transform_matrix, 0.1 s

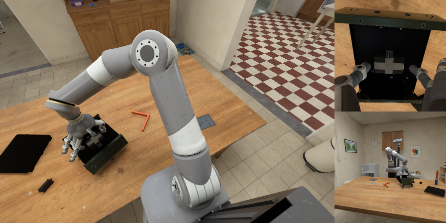R 477 335 128, 0 3 -100, -44 90 3, 102, tips 0 -64 176, 30 122 159, 0 62 178, -30 124 157. Base. Camera 8 125 782, 56 -26 -79, -42 -91 0
matrix: -0.896 -0.444 0.001 0.477 -0.444 0.896 0.029 0.335 -0.014 0.026 -1.000 0.128; gripper: 0.102; thumb: 0.000 -0.064 0.176; index: 0.030 0.122 0.159; middle: 0.000 0.062 0.178; ring: -0.030 0.124 0.157
base: 0.000 0.000 0.000

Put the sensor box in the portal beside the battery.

matrix: -0.897 -0.443 -0.001 0.475 -0.443 0.896 0.028 0.337 -0.012 0.026 -1.000 0.151; gripper: 0.095; thumb: 0.000 -0.059 0.176; index: 0.030 0.124 0.157; middle: 0.000 0.057 0.178
